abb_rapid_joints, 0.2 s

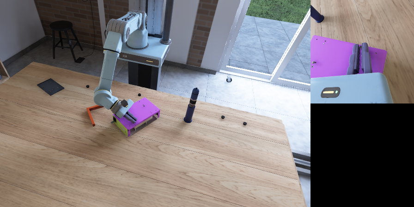R joints -6 72 -4 72 66 75 20, 710 204 87, 16 88 -45, 98 -18 0, 6. Torso joints 569. Base. Camera 1325 427 825, -71 -14 -69, -26 96 7
MoveAbsJ [-5.5,72.0,-4.5,71.6,65.7,75.4,20.1], vmax, fine, tool0;
g_MoveTo 5.8;
Set_torso [569.5];
Set_base [0.0,0.0,0.0];

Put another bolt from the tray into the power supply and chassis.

MoveAbsJ [-5.5,72.3,-4.4,71.5,65.8,75.3,20.0], vmax, fine, tool0;
g_MoveTo 0.0;
